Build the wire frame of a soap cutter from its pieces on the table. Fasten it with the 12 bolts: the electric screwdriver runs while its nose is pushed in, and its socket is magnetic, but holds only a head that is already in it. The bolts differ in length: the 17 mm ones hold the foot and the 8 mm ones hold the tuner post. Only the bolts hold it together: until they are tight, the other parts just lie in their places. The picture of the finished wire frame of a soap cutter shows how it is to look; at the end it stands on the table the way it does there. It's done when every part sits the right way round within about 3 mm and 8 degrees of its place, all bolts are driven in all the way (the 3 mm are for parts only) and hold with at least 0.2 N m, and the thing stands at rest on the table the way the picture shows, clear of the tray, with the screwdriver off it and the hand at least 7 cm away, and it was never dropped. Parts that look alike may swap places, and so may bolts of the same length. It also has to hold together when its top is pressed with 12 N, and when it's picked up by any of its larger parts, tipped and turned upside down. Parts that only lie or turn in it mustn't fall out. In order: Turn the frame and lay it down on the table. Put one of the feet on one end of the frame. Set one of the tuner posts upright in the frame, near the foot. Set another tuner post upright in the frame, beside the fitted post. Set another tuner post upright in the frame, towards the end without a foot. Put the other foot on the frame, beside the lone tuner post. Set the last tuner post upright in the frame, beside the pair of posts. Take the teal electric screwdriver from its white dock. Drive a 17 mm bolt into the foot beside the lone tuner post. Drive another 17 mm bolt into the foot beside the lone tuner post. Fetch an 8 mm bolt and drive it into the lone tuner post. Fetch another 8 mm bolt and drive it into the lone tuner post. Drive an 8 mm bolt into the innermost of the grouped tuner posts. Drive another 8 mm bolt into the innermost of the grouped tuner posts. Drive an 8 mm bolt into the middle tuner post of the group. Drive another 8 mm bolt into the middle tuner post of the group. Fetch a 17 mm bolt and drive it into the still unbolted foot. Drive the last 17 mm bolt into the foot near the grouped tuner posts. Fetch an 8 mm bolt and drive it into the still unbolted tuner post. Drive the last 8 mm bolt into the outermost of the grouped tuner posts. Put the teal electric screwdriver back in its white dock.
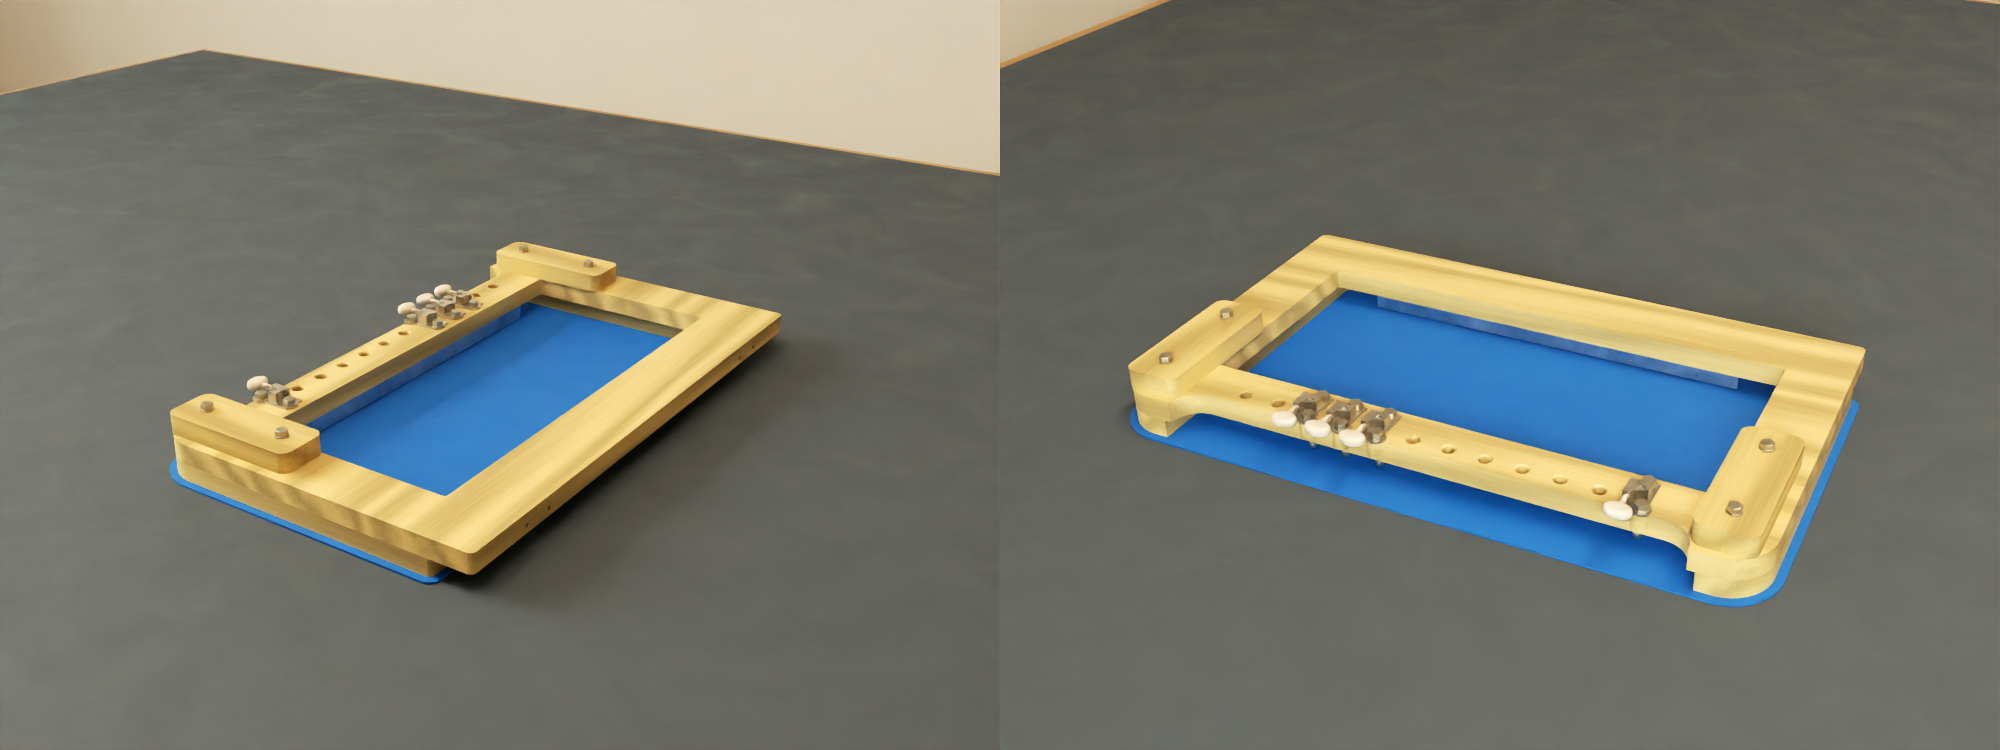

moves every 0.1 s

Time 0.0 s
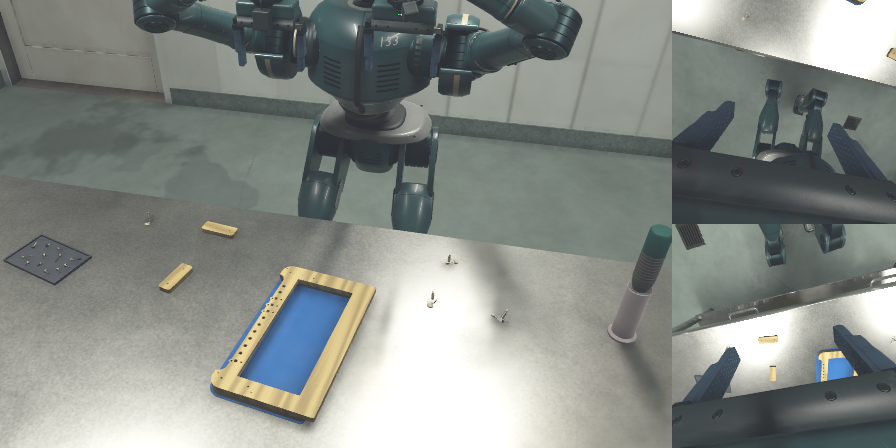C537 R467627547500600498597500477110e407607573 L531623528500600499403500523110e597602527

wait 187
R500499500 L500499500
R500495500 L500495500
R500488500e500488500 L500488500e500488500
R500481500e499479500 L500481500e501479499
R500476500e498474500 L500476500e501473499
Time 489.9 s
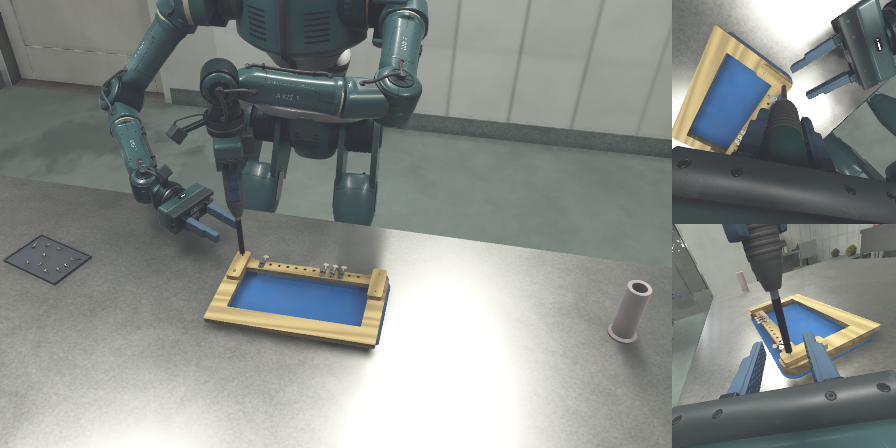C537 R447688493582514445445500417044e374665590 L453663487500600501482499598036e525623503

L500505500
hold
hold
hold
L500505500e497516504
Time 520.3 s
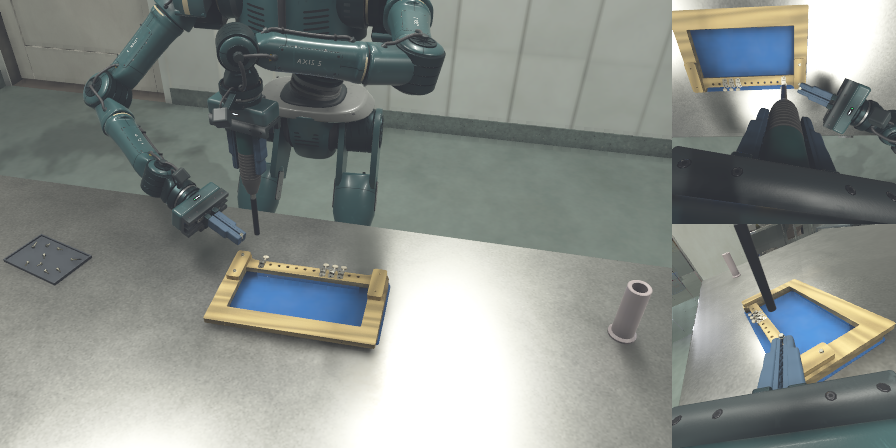C537 R457687486580529447444503417002e371657577 L463646481500600500410500543036e533607501

R526498487493498502500e521506486 L500501500500490500500
R518502491 L500506500500495500500
R507498494 L499502500
hold
R500499500
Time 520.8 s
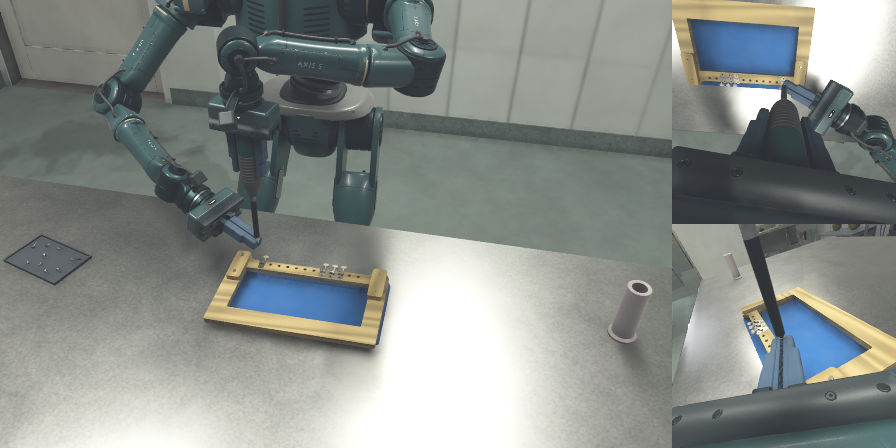C537 R463687483580528447445500417002e377658572 L463648482500600500407500537036e533607501

hold
hold
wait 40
L501499500
L501500499
L501500499
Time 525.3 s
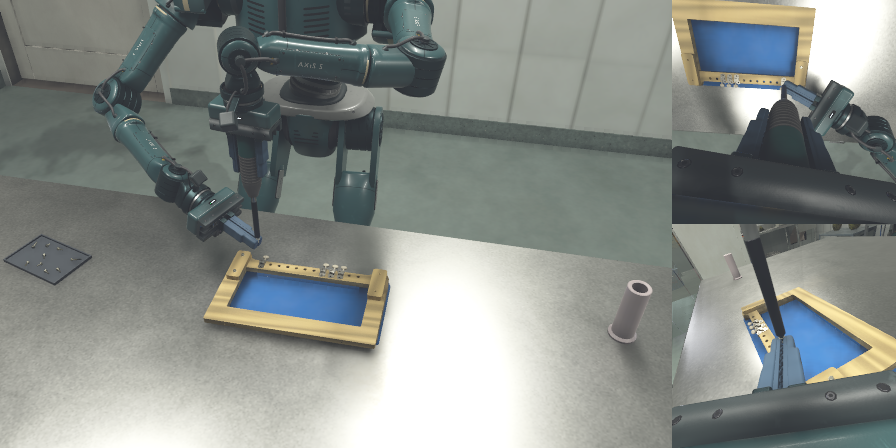C537 R463687483580528447445500417002e377658572 L463648481500600500407500537036e534607501

L501500500
L500500501
L500501500
L500501500
L500501500
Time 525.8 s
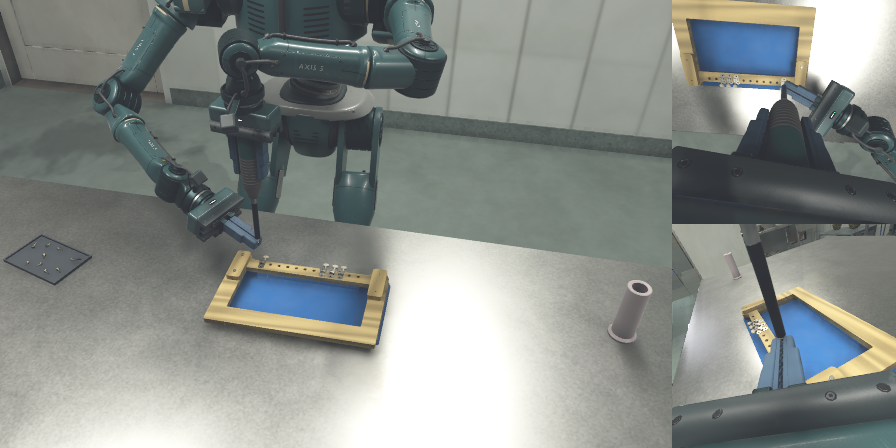C537 R463687483580529447445500417002e377658572 L463649481499600500407499537036e534608501

hold
hold
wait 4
Le494521502
hold
R500500501499500499500
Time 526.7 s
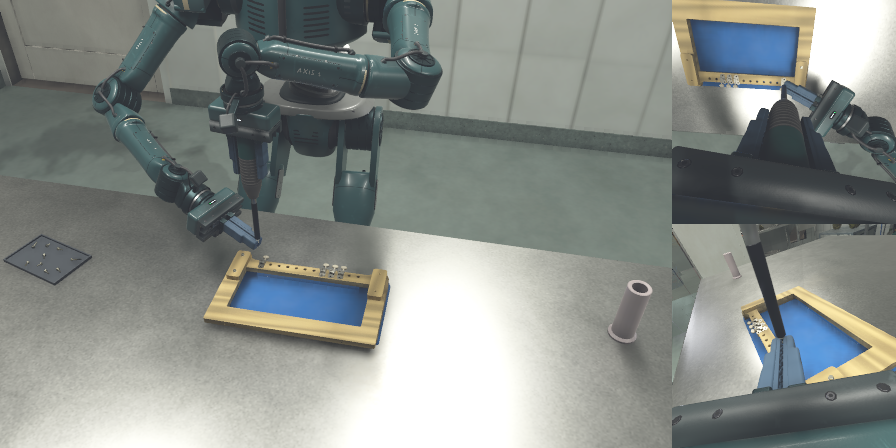C537 R463687483580529447445500417002e377658572 L463649481500600500407500537036e532613501

hold
hold
hold
hold
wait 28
L500500500500505500500
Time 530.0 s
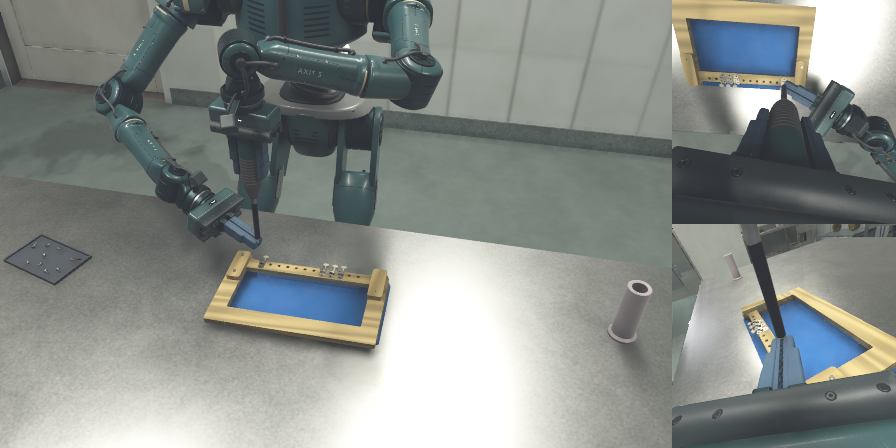C537 R463687483580528447445500417002e378659573 L463649481499600500407499537036e532613501

L500500500500510500500
L500500500500514500500
L500499500500517500500
L500499500499519500500
L500500500499519500500
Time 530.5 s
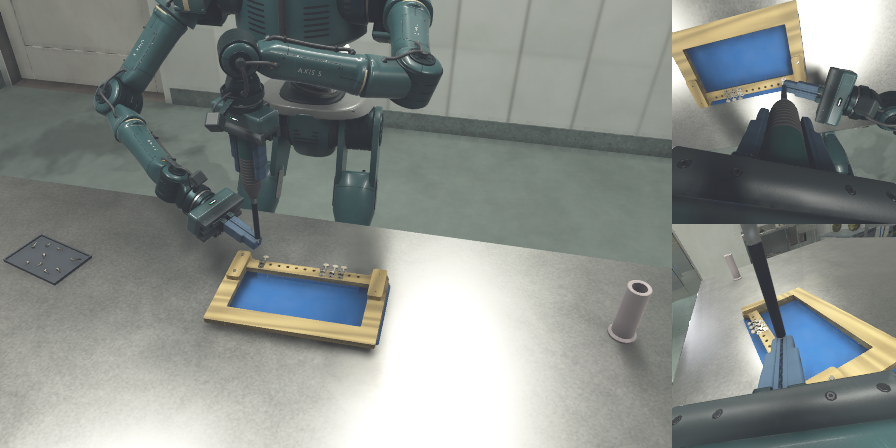C537 R463687483580528447445500417001e378659573 L463649481499600500423499563036e532613501

L500500500500518499500
L500499500500518499500
L500499500499518500500
L500500500499519500500
L500500500500519500500
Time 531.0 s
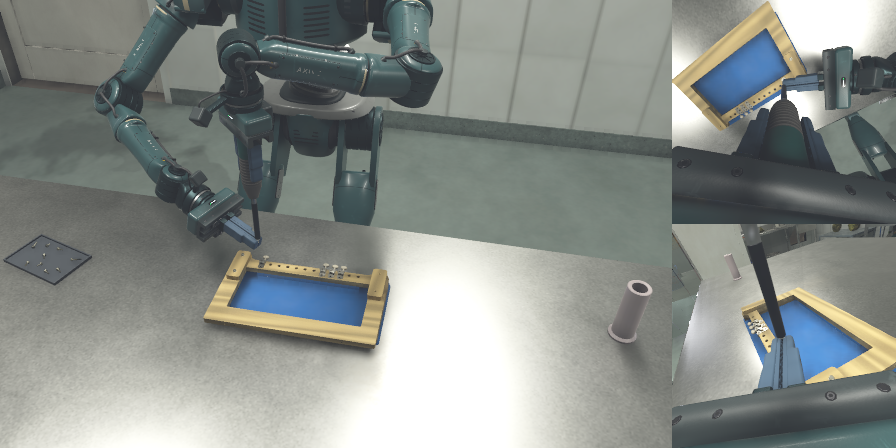C537 R463687483580528447445500417001e378659573 L463649481499600501446499584036e532612501

L500500500500518500500
L500499500499518500500
L500499500499518500500
L500499500500515500500
L500500500500511500500
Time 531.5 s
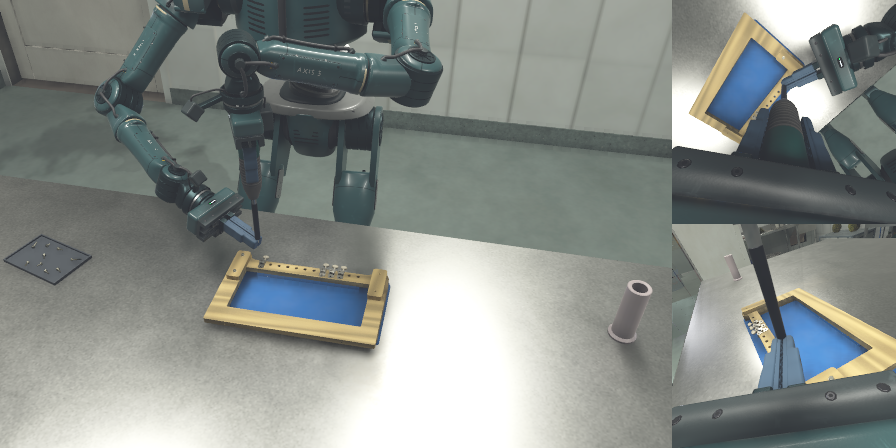C537 R463687483580528447445500417001e378659573 L462649481499600501478499598036e533612501

L500500500499506500500
hold
hold
hold
L500499500e494518503
hold
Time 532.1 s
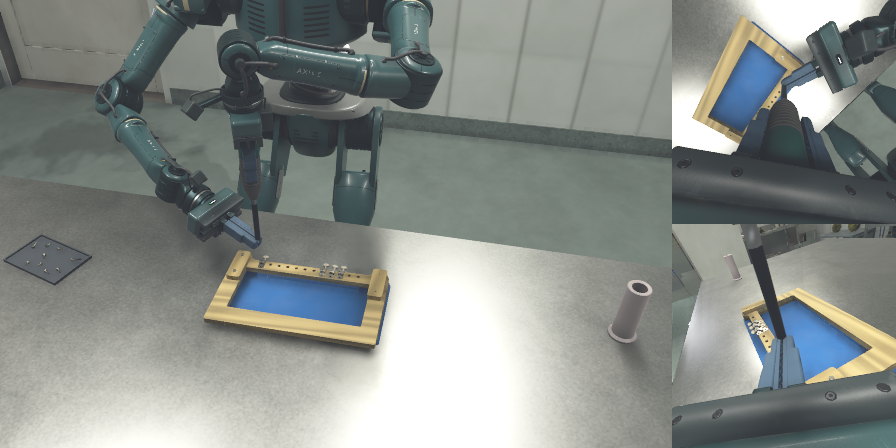C537 R463687483580528447445500417001e378659573 L463649481499600501481499598036e532615502

hold
hold
hold
hold
hold
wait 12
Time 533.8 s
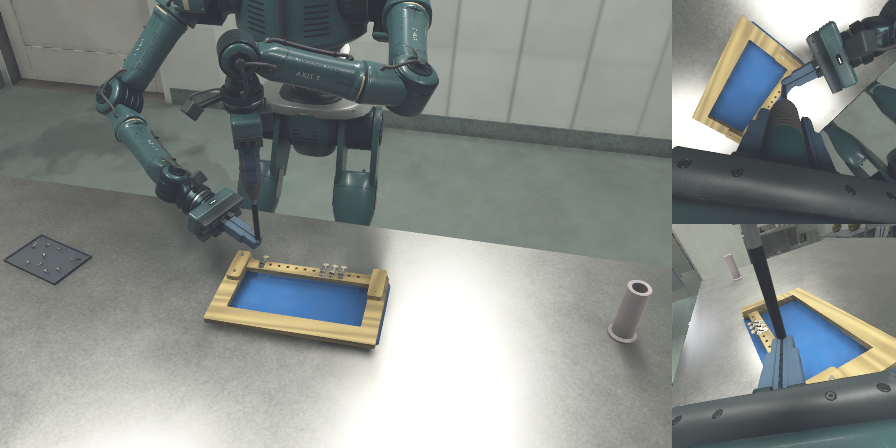C537 R463687483580528447445500417001e378659573 L462649481499600501481499598036e531617502

hold
hold
hold
hold
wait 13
R500500500500500500514
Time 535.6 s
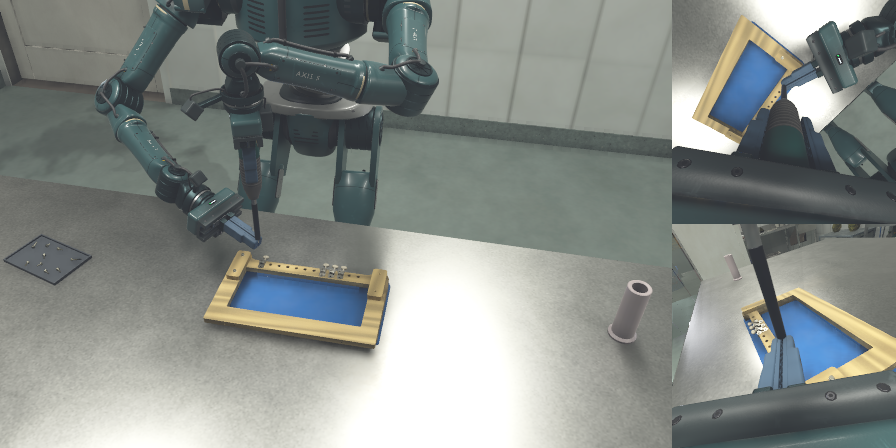C537 R463687483580528447445500417001e378659573 L463649481500600501481499598036e531617502

R500500500500500500508
hold
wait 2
L500497500
R500500501500500500536 L500496500e501493498
R497500502
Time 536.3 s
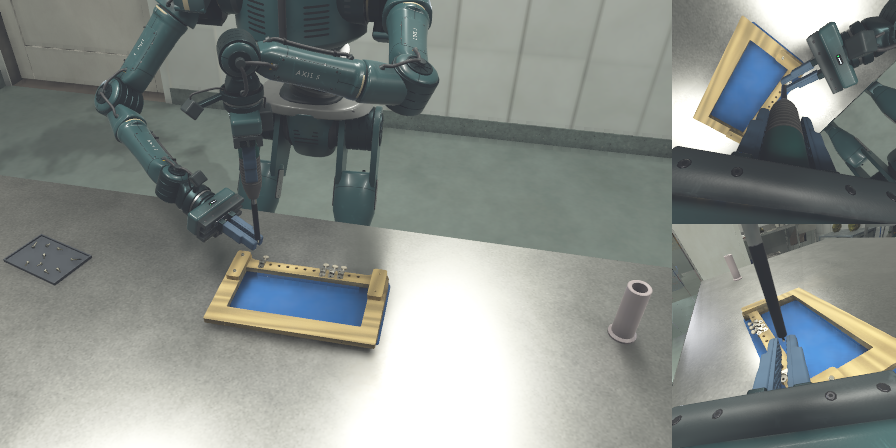C537 R463687483580528447445500417012e378659573 L462649481500600500481500598036e531616502

R493500504
R488499507
R485500511 L500500500
R487501510 L500505500e501499500
R491500506 L500511500
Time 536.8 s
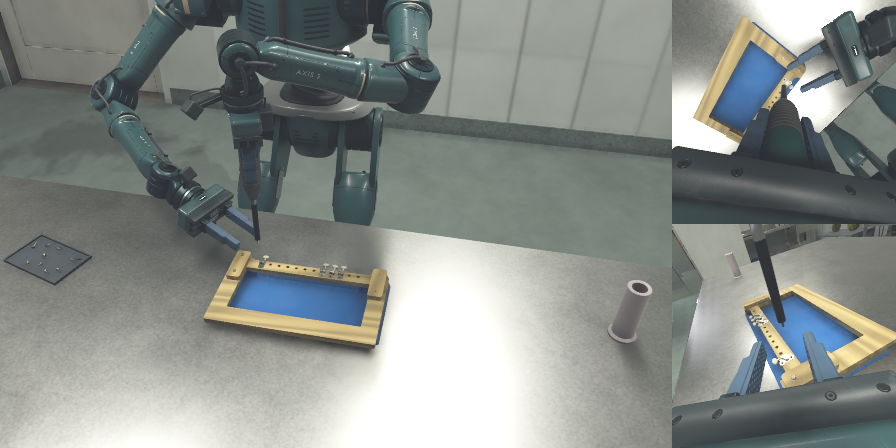C537 R457688487580528447445500417044e374658578 L462649481500600500481500598036e532615502

R496500503 L500518501e504500500
L499523501
L499521500
L499519500
L500511500
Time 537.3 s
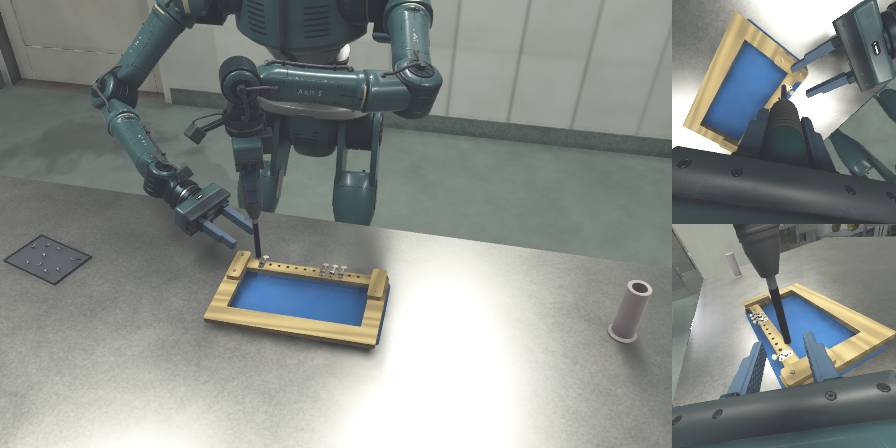C537 R456688488580528447445500417044e374658579 L462661481500600500481500598036e533619502

L500504500
L500501500
L500502500
hold
hold
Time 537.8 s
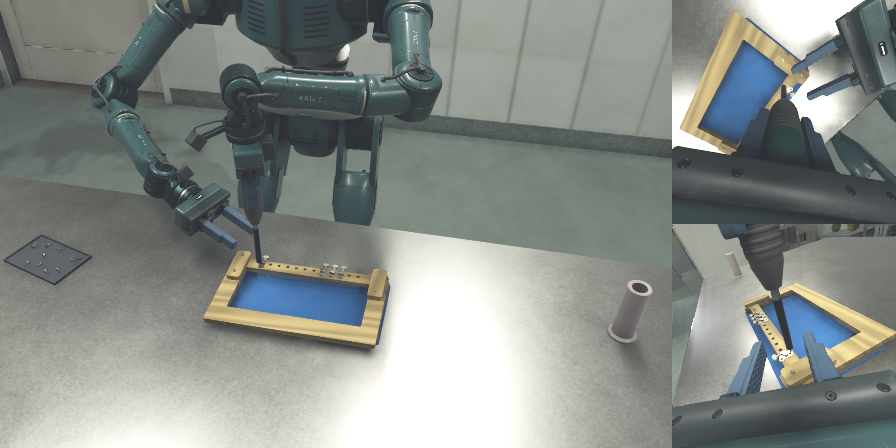C537 R456688488580528447445500417044e374658579 L462663481499600500481500598036e533620502

hold
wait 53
L501499501
L501500501
L501501501
L500502500
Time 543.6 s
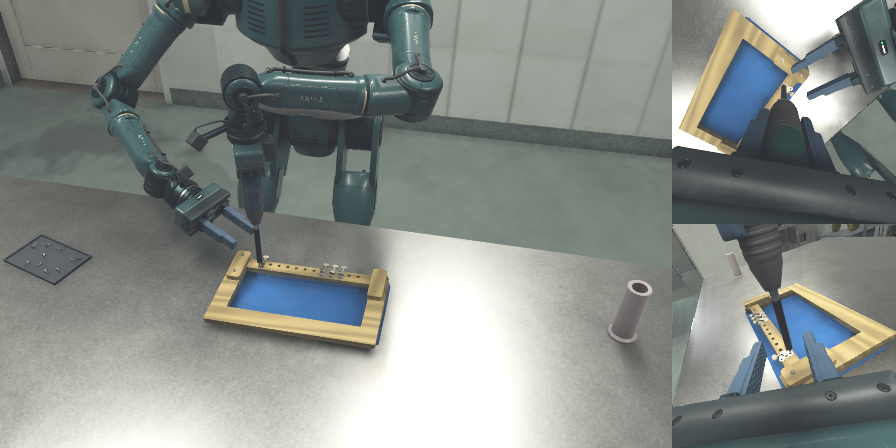C537 R456688488580528447445500417044e374658579 L462663482499600500481500598036e534620502

L500502500
hold
L500500500
L500500500
L500501500
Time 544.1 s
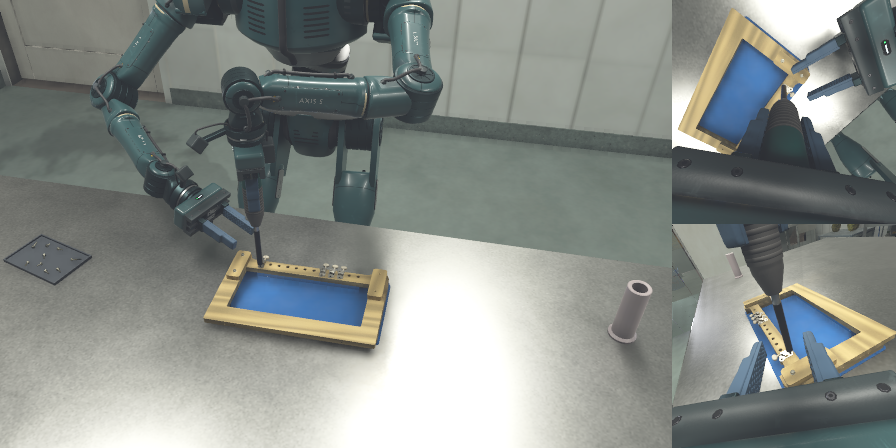C537 R456688488580528447445500417044e374658579 L462664481499600500481500598036e534621503

hold
L500500500
L500500500
L500501501
hold
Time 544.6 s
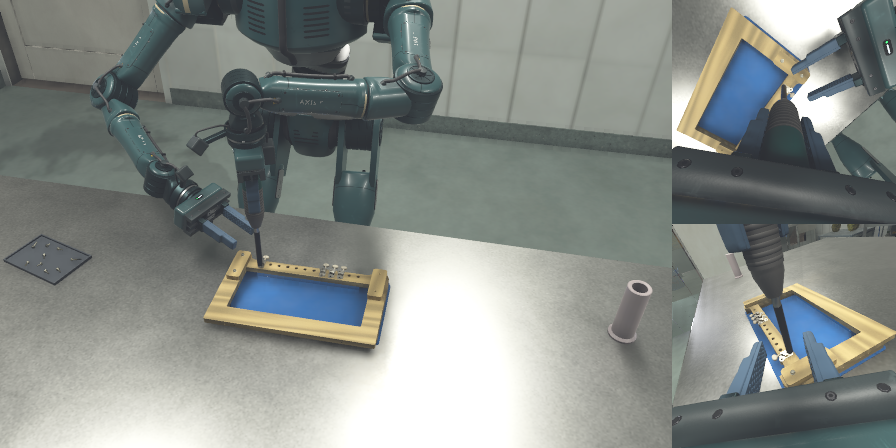C537 R456688488580528447445500417044e374658579 L462665482500600500481500598036e534621503

L500500500
hold
hold
hold
Le494519505
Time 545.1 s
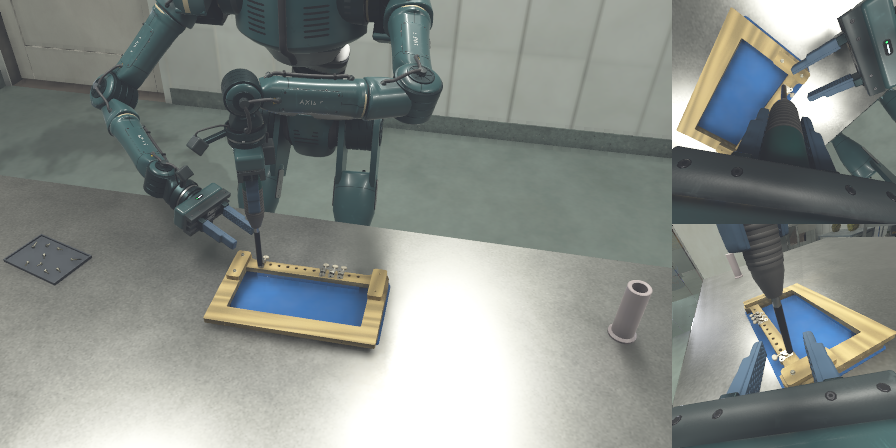C537 R456688488580528447445500417044e374658579 L462665481499600500481500598036e534621503

hold
L500500500500500500500
hold
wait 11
L500502500
L500503500
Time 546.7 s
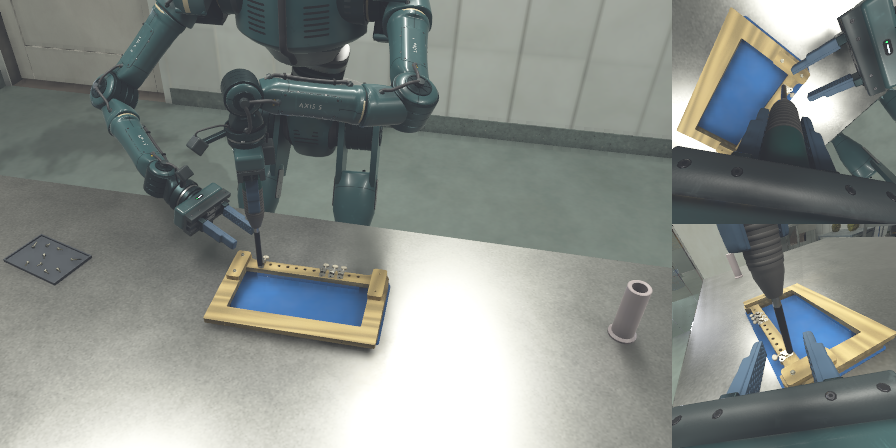C537 R456687488580528447445500417044e374658579 L462665481500600500481500598036e532626504

L500504500
L500504500
L500505500
hold
hold
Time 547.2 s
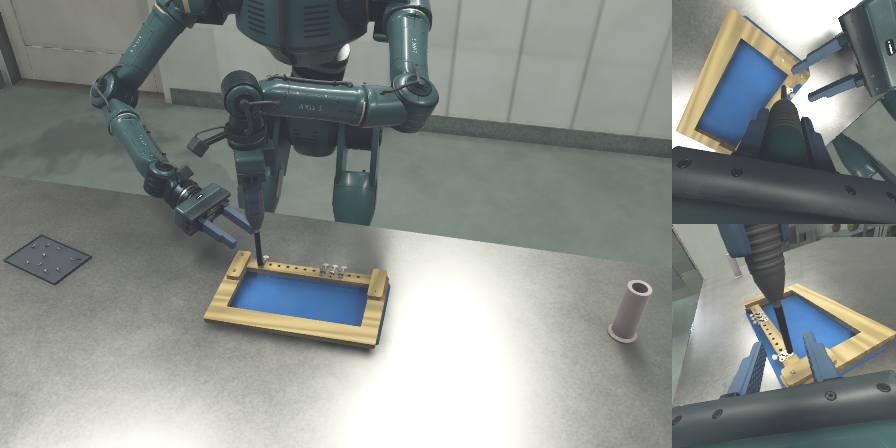C537 R456687488580528447445500417044e374658579 L462666482500600500481500598036e532626504

hold
hold
hold
Le498508502
L500504500
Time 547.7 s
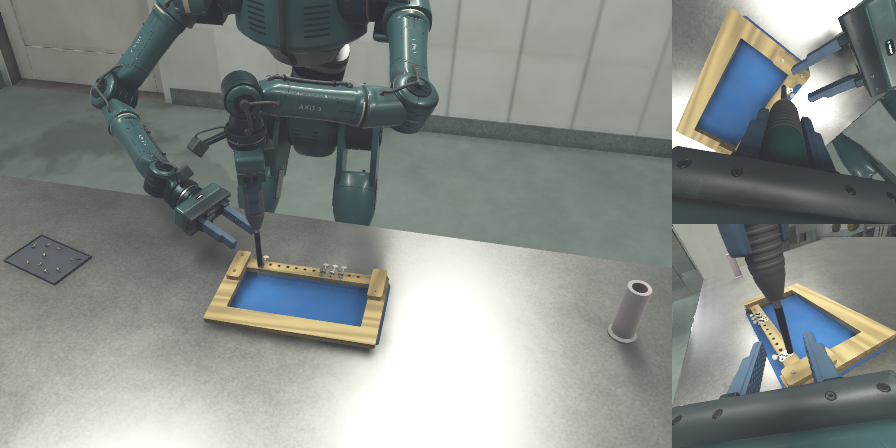C537 R456688488580528447445500417044e374658579 L462666482500600500481500598036e532627504

L500505500
hold
R500501499501500501462
R499502497502500503500 L500505500
R497504495503500505500
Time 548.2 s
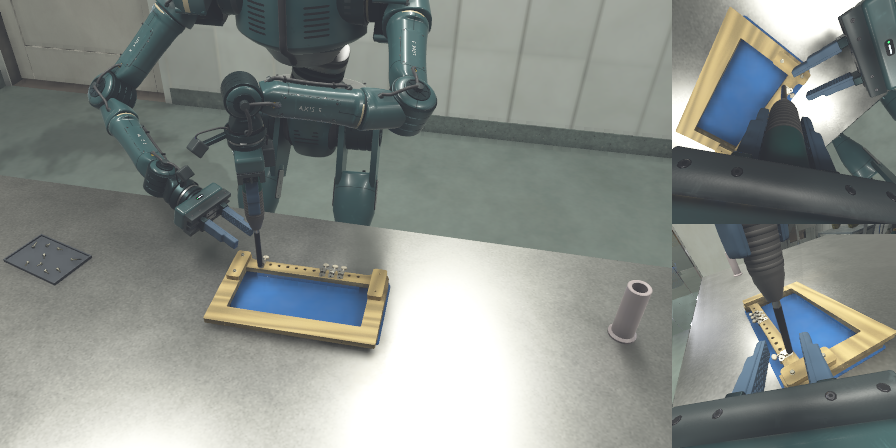C537 R456688487580529447445500417037e373657578 L462666482500600500481500598036e532628505

R495509492506500508500 L500505500
R494514490507500510500 L500505500
R495518492505500507500
R498519497502500503500 L500505500
R499515499 L500505500
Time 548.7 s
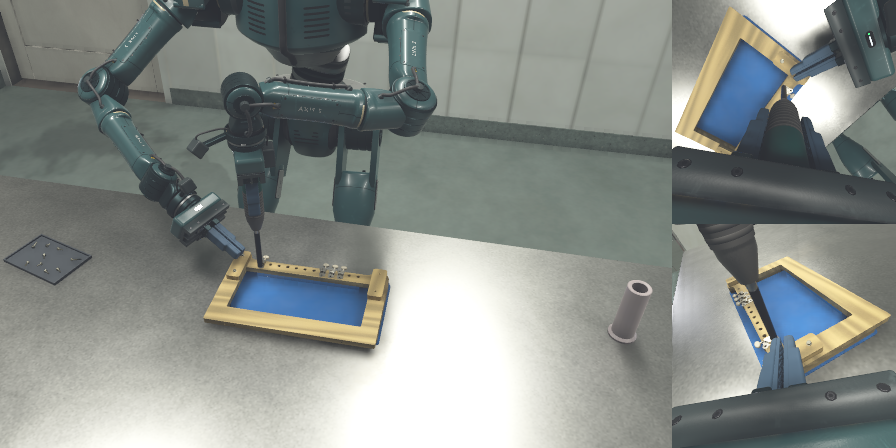C537 R454694484575543450445500417003e372652570 L462667482500600500481500598036e532628505

R500508499
L500505500
R500502500
L500506500
hold
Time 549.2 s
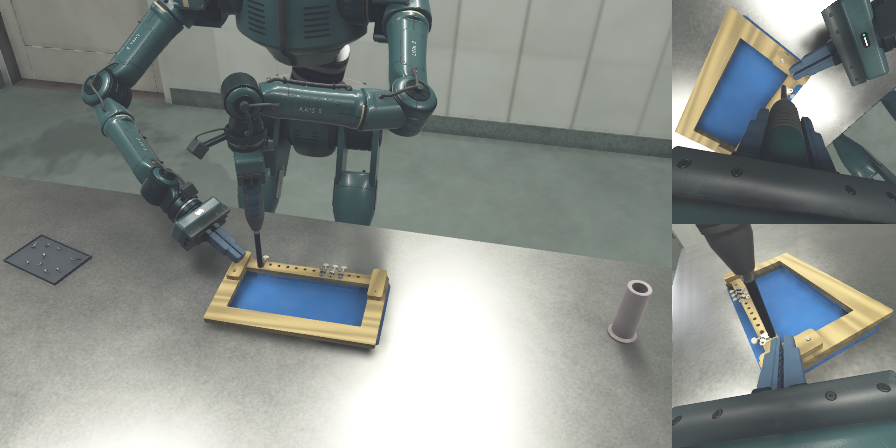C537 R454697483575543450445499417003e373653571 L462667482500600500481500598036e532628505

hold
hold
hold
L500505500
hold
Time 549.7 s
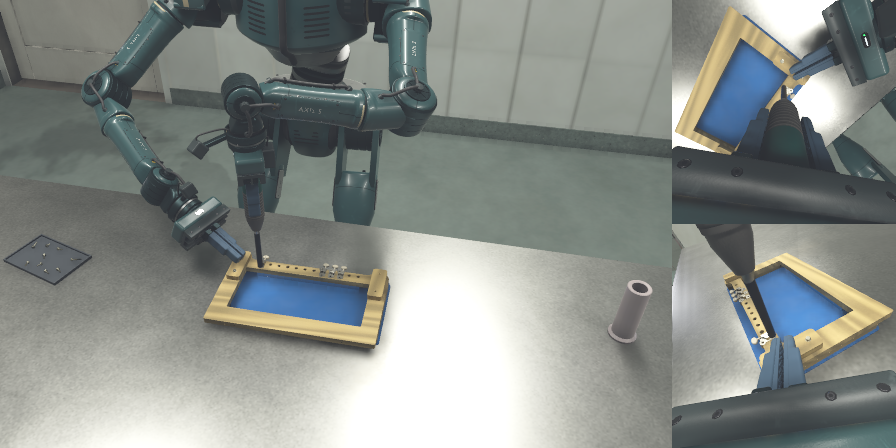C537 R454697484575543450445499417003e373653571 L462667482500600500481500598036e532628505

hold
hold
hold
hold
hold
L500506500
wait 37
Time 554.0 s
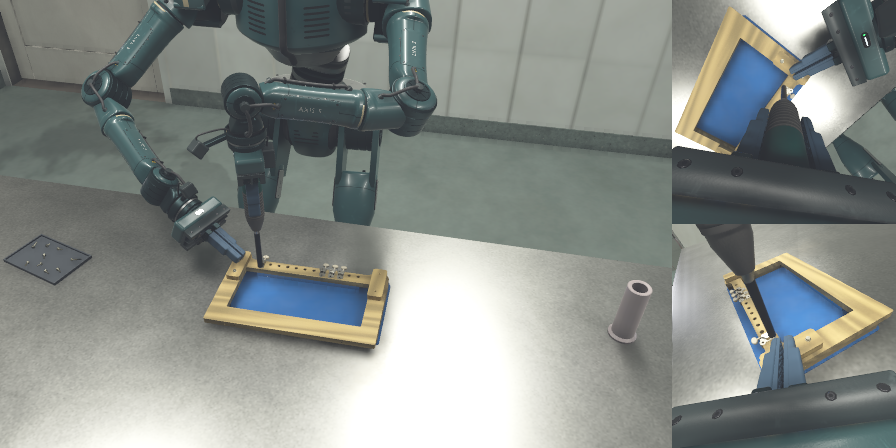C537 R454697484575543450445499417003e373653571 L462667482500600500481500598036e532628505

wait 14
L500503500
L500499500e501495498
L500495500
L500492500e501489497
R499498501 L500483500e502480495
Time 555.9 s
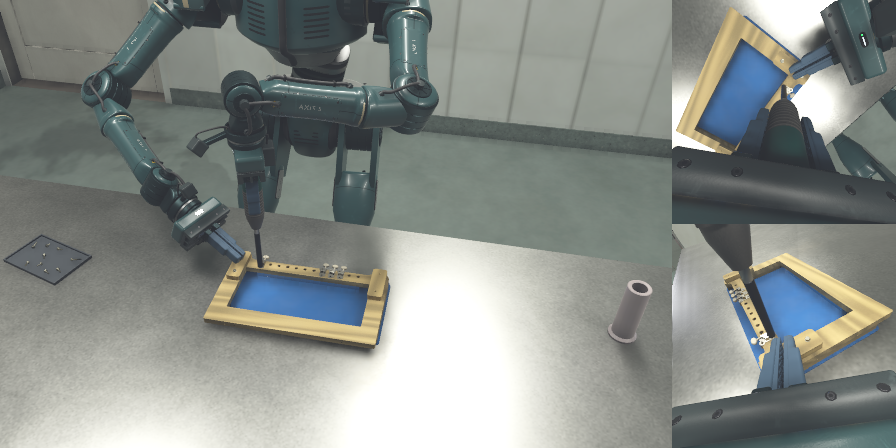C537 R454697483575543450445499417003e373653571 L462666482500600500481500598036e533626504

R497492503501500500507 L500472500e501473494
R493483502503502499500 L500467504e501471494
R489477503506503499500 L500462509e502466494
R483481503512506497500 L500467511e503467496
R479491501520510495500 L501475509e503473498
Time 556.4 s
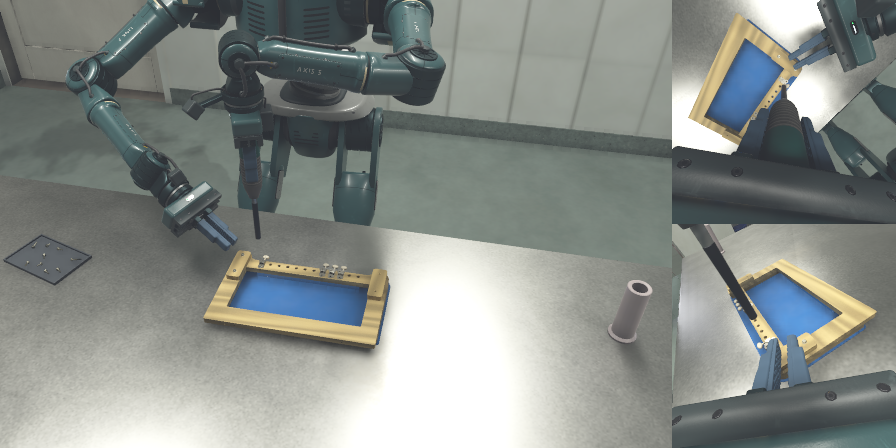C537 R451689484574546451442506419009e366644570 L462650484500600500481500598036e534610501

R476500500525513494500 L501487505
R473503500528516494500 Le501493500
R471503499529518494500e489475494 L500499501
R470502499528520495500 Le500498500
R471504500528520495500e492483496 L500499500
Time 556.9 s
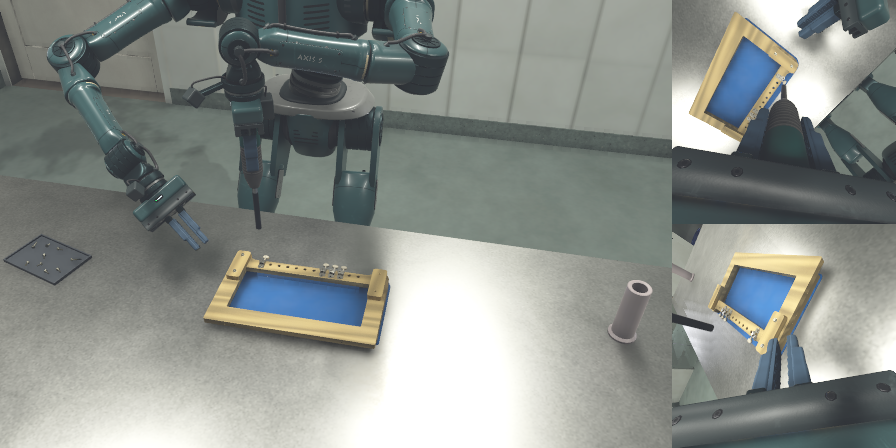C537 R435690484565563458424549457009e361631568 L463646486500600501481499598036e535606501

R470500498527522495500 Le500496500
R470504500527523496500e495487497
R470500498525524497500 Le500496500
R470504501525525497500e497488496
R470499499524526498500 Le500497500
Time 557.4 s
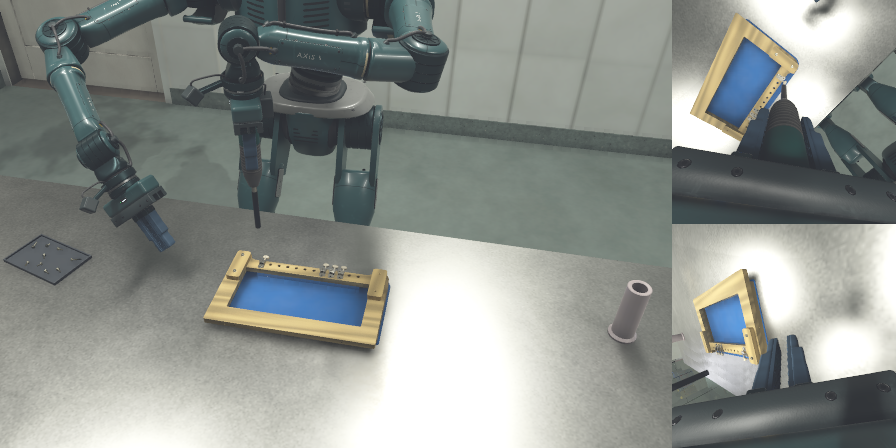C537 R418690482553577466423561519009e359622566 L462645486499600500481500598036e534606501

R470504501523527499500e498490496
R470500499521528499500 Le500496500
R469504501521528499500e500492495
R470500499520529500500 Le500496500
R470503501520530501500e502493494
